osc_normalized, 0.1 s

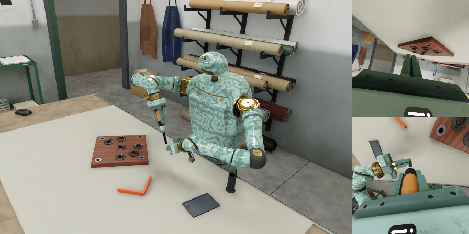R 457 -56 250, 0 41 -91, 0 -91 -41, 31. L 453 13 118, 0 -85 -53, 100 0 0, 3. Base. Camera 1249 939 863, -61 -68 -42, -75 66 4

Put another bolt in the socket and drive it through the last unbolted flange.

[-0.009, 0.006, -0.018, 0.000, 0.000, 0.000, 0.99, 0.000, 0.000, 0.000, 0.000, 0.000, 0.000, 1.00, 0.000, 0.000, 0.000]
